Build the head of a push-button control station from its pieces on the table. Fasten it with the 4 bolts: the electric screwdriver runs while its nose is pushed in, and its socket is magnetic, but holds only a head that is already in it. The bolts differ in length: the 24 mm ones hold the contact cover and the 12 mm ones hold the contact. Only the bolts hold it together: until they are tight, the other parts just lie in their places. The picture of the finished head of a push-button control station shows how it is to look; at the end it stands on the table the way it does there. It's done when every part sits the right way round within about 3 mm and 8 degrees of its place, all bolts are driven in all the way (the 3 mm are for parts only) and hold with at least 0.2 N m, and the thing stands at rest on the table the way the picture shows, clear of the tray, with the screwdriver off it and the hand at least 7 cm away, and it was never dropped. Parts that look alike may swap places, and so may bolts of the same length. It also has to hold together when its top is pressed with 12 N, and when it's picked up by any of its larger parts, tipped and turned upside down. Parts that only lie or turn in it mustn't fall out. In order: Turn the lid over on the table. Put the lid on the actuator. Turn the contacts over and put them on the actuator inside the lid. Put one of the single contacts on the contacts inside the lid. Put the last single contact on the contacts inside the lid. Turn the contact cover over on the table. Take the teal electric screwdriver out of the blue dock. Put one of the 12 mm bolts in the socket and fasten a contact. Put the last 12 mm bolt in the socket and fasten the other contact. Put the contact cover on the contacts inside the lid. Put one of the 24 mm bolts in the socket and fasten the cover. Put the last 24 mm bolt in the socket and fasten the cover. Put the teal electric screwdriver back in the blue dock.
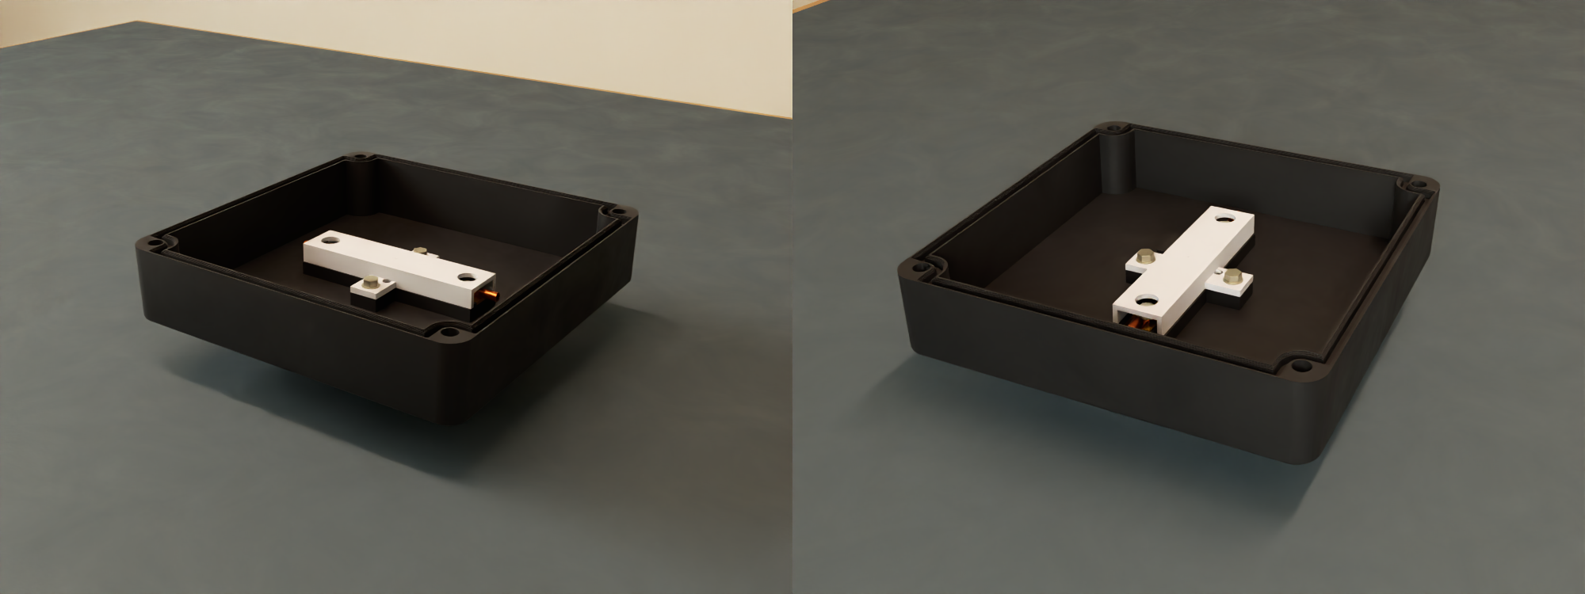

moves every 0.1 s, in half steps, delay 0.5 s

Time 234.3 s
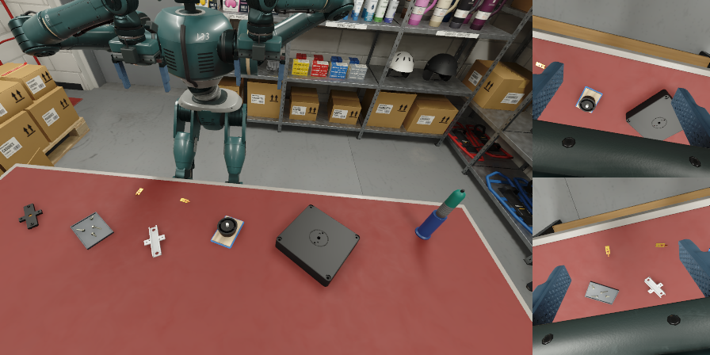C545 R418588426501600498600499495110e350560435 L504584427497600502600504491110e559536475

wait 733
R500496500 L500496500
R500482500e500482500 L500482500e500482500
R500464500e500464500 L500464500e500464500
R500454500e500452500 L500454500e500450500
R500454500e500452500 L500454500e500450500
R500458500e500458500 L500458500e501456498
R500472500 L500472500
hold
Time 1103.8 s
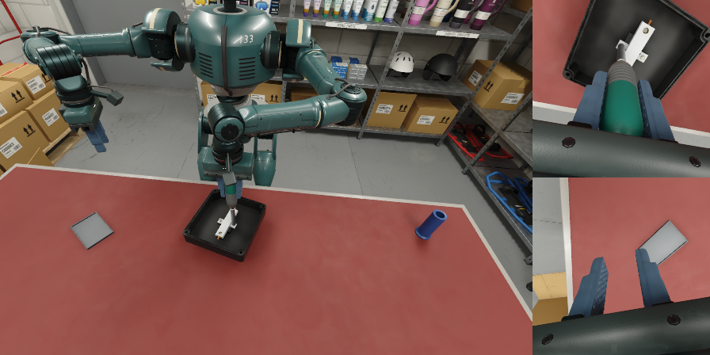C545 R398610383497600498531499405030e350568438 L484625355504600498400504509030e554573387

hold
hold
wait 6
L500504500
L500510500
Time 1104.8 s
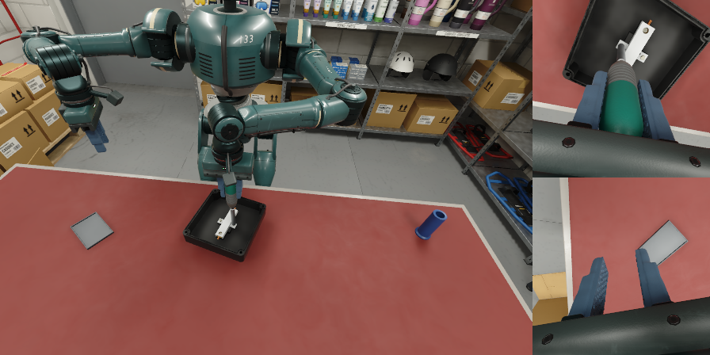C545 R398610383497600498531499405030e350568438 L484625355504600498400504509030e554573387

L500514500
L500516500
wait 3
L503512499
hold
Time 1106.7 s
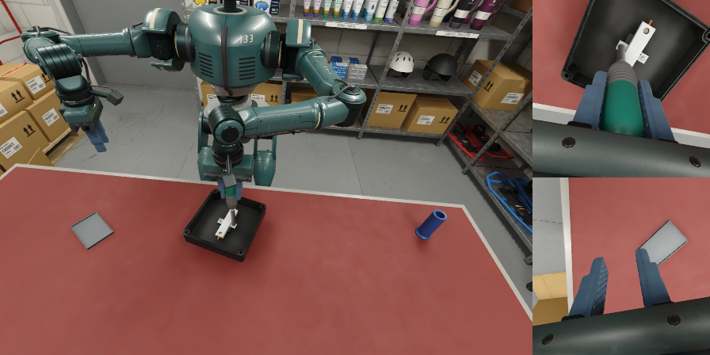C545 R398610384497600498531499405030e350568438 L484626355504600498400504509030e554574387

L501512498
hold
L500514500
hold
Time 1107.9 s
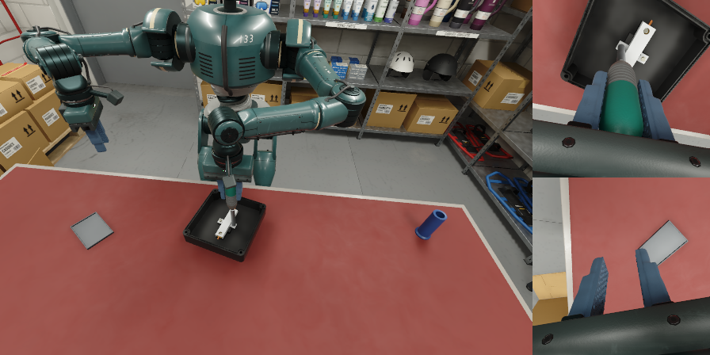C545 R398610384497600498531499405030e350568438 L484627355504600498400504509030e554574387

L501514498
hold
hold
hold
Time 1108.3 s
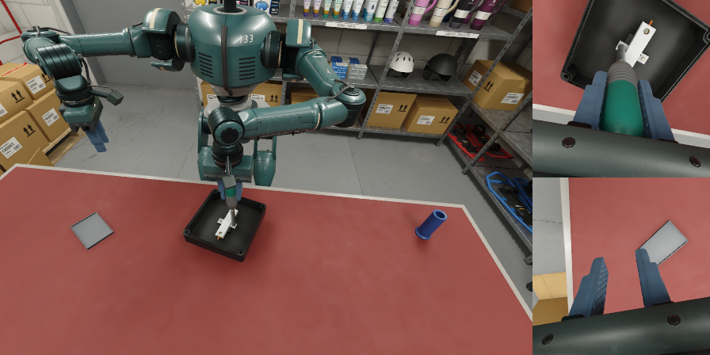C545 R398610384497600498531499405030e350568438 L484627355504600498400504509030e554574387

hold
hold
hold
L502512501
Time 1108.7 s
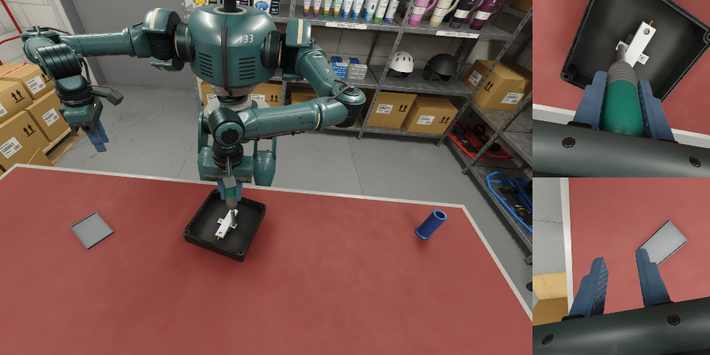C545 R398610384497600498531499405030e350568438 L484627355504600498400504509030e554575387

R501500498
L502514501
L501514498
hold
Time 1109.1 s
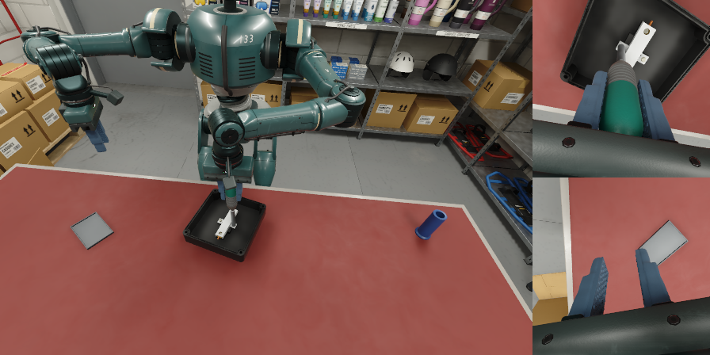C545 R398610384497600498531499405030e350568438 L484628355504600498400504509030e554575387

hold
hold
hold
hold
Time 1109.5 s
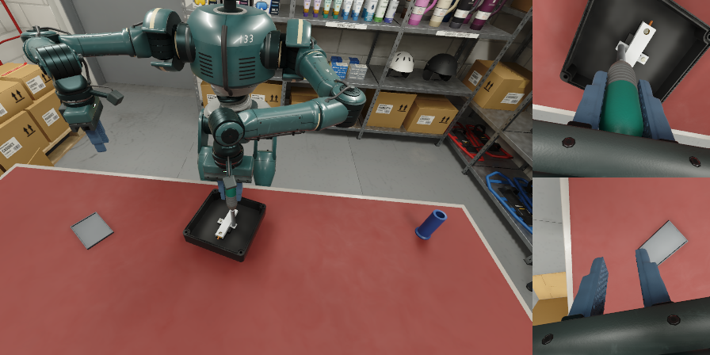C545 R398609384497600498531499405030e350568438 L484628355504600497400504509030e554575387

hold
Le500530504
hold
hold
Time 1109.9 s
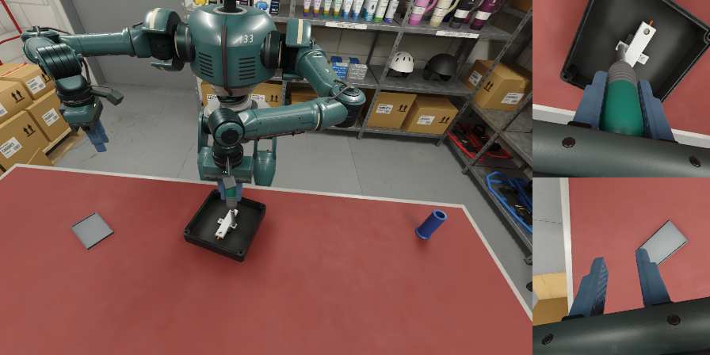C545 R398609384497600498531499405030e350568438 L484628355504600498400504509030e554575387

hold
hold
hold
hold
L503510499
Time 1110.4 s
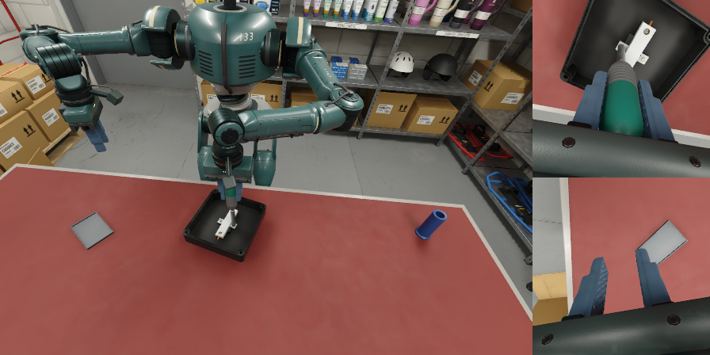C545 R398609384497600498531499405030e350567438 L484628355504600498400504509030e554578387

L503506499
L503500499
L502496501
L502492501
L500488500
L500472500
L500456500
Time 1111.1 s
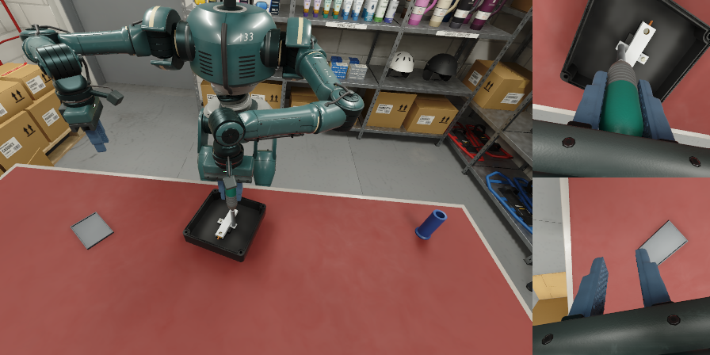C545 R398609384497600498531499405030e350567438 L484627355504600498400504509030e554577387

L499448502
L500442500
L500446500
L500462500
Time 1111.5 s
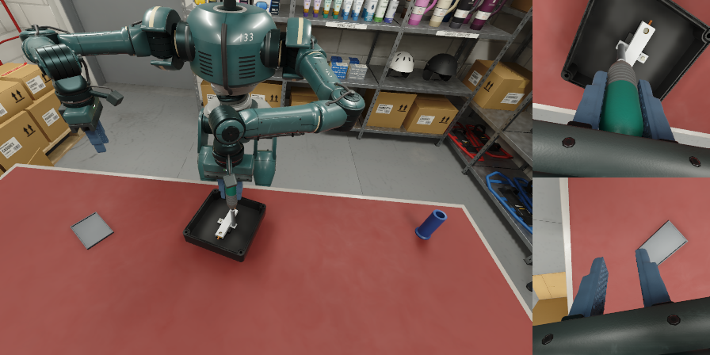C545 R398609383497600498531499405030e350567438 L484624355504600497400504509030e554576387

L500480500
hold
hold
hold
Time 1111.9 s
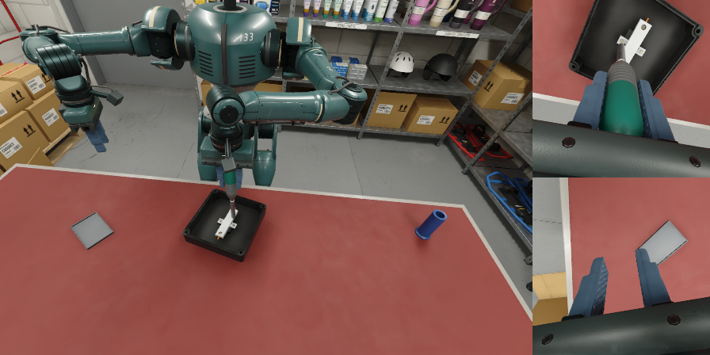C545 R398609383497600498531499405030e350567438 L484613355504600497400504509030e554571387

hold
hold
hold
hold
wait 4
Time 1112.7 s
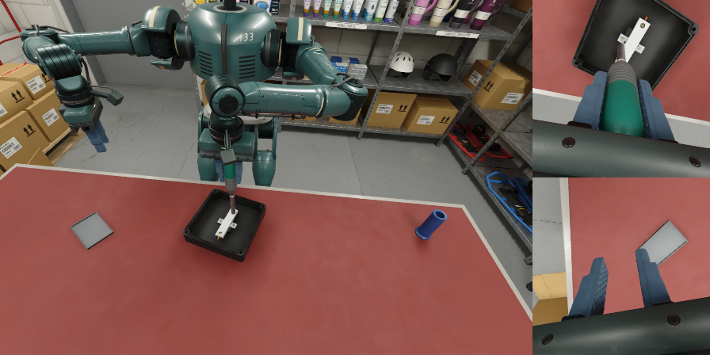C545 R398610383497600498531499405030e350567438 L484611355504600497400504509030e553569387

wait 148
L502498501
L511498500
L526496500
L550496500
L572496501
L587496501
L593494501
L592494503
L592494505
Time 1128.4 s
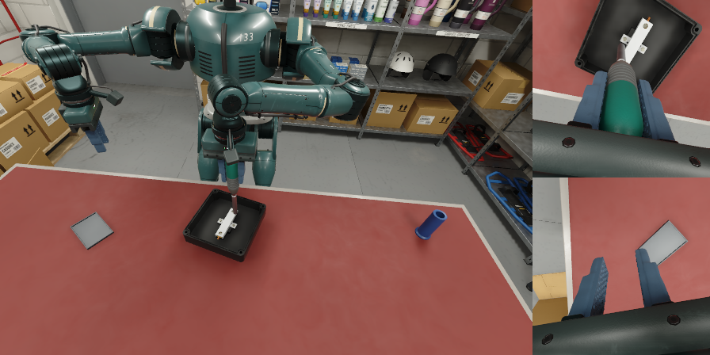C545 R398610383497600498531499405030e350567438 L488611355504600497400504509030e558570388

L592494503
L595494502
L595494502
L595494502
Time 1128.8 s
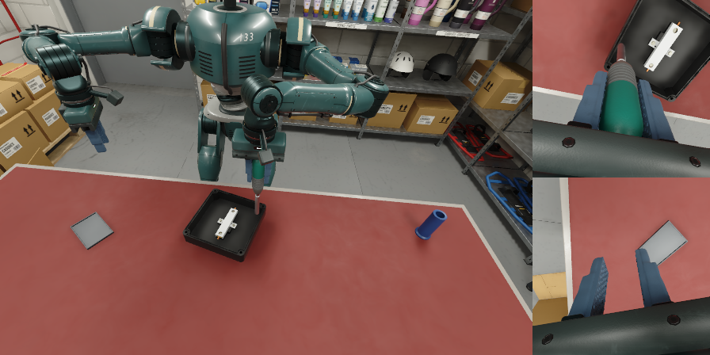C545 R398610383497600498531499405030e350567438 L506610355504600497400504509030e573570394

L593496501
L592496503
L592498505
L593498506
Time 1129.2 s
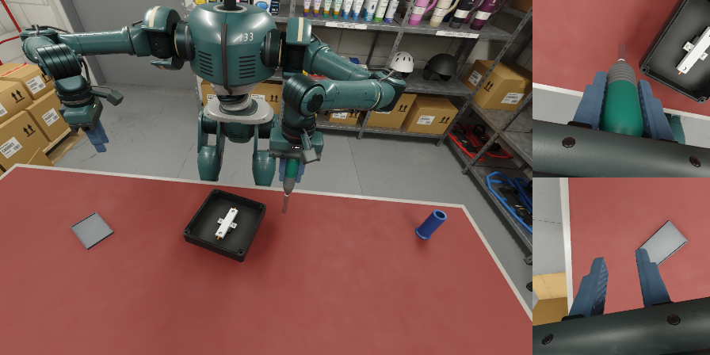C545 R398610383498600498531499405030e350567438 L526609356504600497400504509030e586570404

L594496504502500501500
L593494501
L594494499
L592494499
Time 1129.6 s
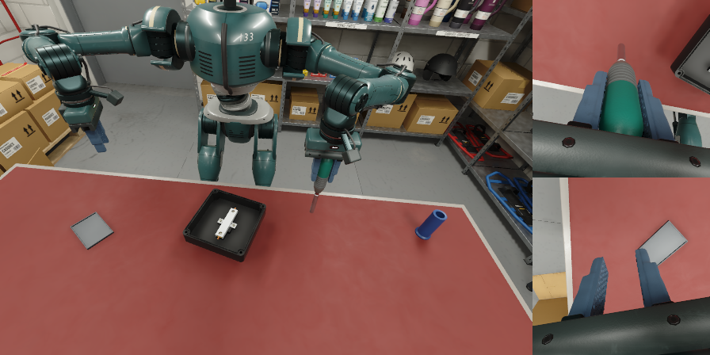C545 R398610383497600498531499405030e350567438 L545608357504600497400504509030e596570414

L591494500
L591496502
L592494503
L595492502
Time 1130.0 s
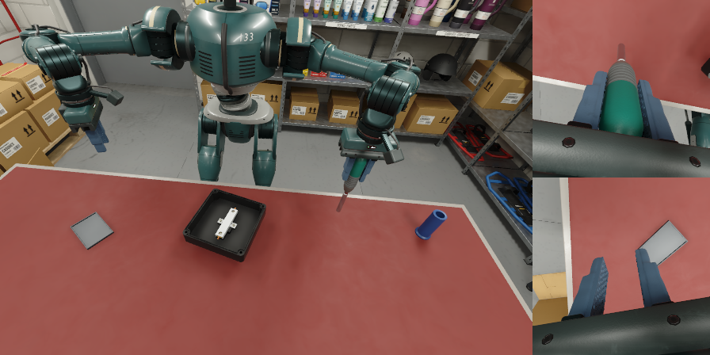C545 R398610383497600498531499405030e350567438 L565608357503600498400503509030e602570423

L595492502
L592496505
L592498505
L592498503
